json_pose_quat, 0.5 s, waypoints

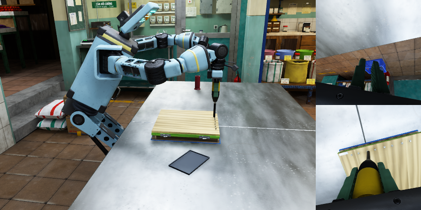R 587 -465 178, -1 0 -100, -26 -97 1, 37. L 774 294 175, 40 34 -85, -64 77 0, 13. Base. Camera 215 -1663 563, 7 94 -34, 100 -8 -3
{"right": {"position": [0.587, -0.465, 0.178], "rotation": [0.003, 0.991, -0.132, -0.005], "gripper": 0.037}, "left": {"position": [0.774, 0.294, 0.175], "rotation": [0.256, -0.325, 0.906, 0.093], "gripper": 0.013}, "base": [0.000, 0.000, 0.000]}

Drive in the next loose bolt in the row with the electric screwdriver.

{"right": {"position": [0.589, -0.464, 0.170], "rotation": [0.001, 0.991, -0.132, -0.001], "gripper": 0.000}, "left": {"position": [0.775, 0.293, 0.175], "rotation": [0.256, -0.324, 0.906, 0.094]}}
